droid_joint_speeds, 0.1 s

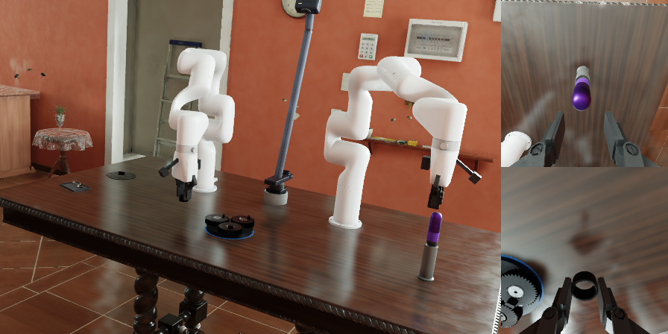R joints 3 0 20 141 0 40 43, 431 -171 100, 0 0 -100, -33 -94 0, 33. L joints 12 2 -60 112 2 67 -138, 384 683 252, 0 -1 -100, 100 3 0, 52. Camera 1949 877 649, -86 -45 -23, -48 88 9

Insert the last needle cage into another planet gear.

[0.28, 0.17, 0.25, -0.21, -0.10, 0.02, 0.99, 1.00, 0.00, 0.00, 0.00, 0.00, 0.00, 0.00, 0.00, 0.42]
